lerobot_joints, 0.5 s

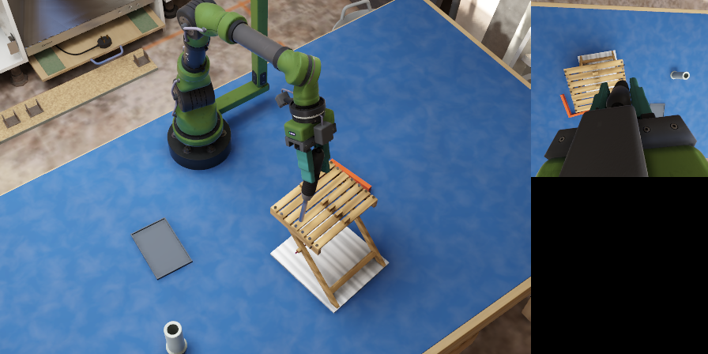R joints 12 9 22 74 -40 90 -28, 462 18 389, 40 -10 -91, 15 -97 17, 34. Camera 1139 -574 1605, -48 33 -81, 57 82 0
{"j1.pos": 12.2, "j2.pos": 9.1, "j3.pos": 21.8, "j4.pos": 73.8, "j5.pos": -39.8, "j6.pos": 90.0, "j7.pos": -27.5, "grip.pos": 36}

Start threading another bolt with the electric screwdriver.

{"j1.pos": 19.2, "j2.pos": 9.0, "j3.pos": 19.6, "j4.pos": 73.1, "j5.pos": -27.1, "j6.pos": 91.0, "j7.pos": -36.0, "grip.pos": 0}
